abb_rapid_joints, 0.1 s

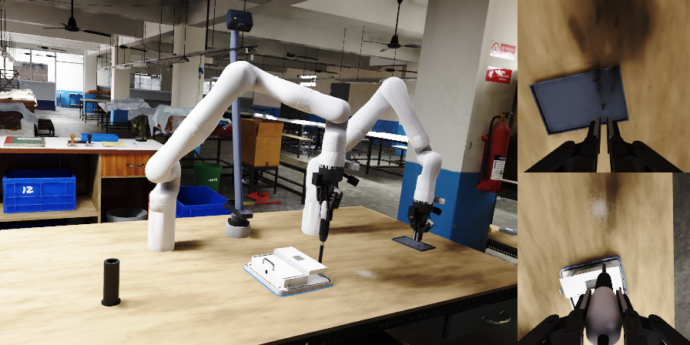R joints 37 40 -16 66 11 76 27, 458 71 222, 0 -1 -100, 98 -17 0, 34. L joints -41 36 12 110 -12 35 -23, 338 649 56, 0 0 -100, 99 -11 0, 8. Camera 1456 -725 551, -86 47 -18, 47 88 8
T_ROB_R: MoveAbsJ [37.1,40.2,-16.4,65.7,11.0,76.1,27.4], vmax, fine, tool0;
T_ROB_R: g_MoveTo 34.2;
T_ROB_L: MoveAbsJ [-40.8,36.4,12.0,110.2,-12.5,34.7,-22.7], vmax, fine, tool0;
T_ROB_L: g_MoveTo 8.0;

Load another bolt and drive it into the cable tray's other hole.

T_ROB_R: MoveAbsJ [37.3,40.3,-16.3,65.3,11.2,76.7,27.3], vmax, fine, tool0;
T_ROB_R: g_MoveTo 0.0;
T_ROB_L: MoveAbsJ [-41.3,37.9,11.5,110.2,-12.8,33.2,-22.1], vmax, fine, tool0;
T_ROB_L: g_MoveTo 9.0;
